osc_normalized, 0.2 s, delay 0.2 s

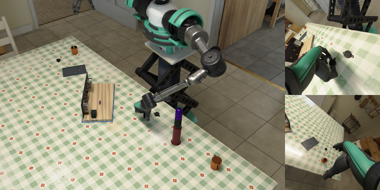R 318 -439 319, 0 0 -100, 100 0 0, 96, tips 15 -12 123, 21 106 124, 4 106 125, -13 107 122, -28 104 102. L 362 298 8, 0 0 -100, 28 96 0, 12, tips 17 -28 106, 17 -65 108, 6 -45 63, -10 -43 56, -22 -42 51. Base. Camera 989 1219 1069, -43 -64 -63, -83 56 -1

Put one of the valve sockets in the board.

[0.000, 0.000, 0.000, 0.000, 0.000, 0.000, -1.00, 0.000, 0.000, 0.000, 0.000, 0.000, 0.000, 0.000, 0.000, 0.000, 0.000, 0.000, 0.000, 0.000, 0.000, 0.000, 0.069, -0.052, 0.011, 0.007, 0.001, 0.381, 1.00, 0.000, 0.000, 0.000, 0.000, 0.000, 0.000, 0.000, 0.000, 0.000, 0.000, 0.000, 0.000, 0.000, 0.000, 0.000, 0.000, 0.000, 0.000]
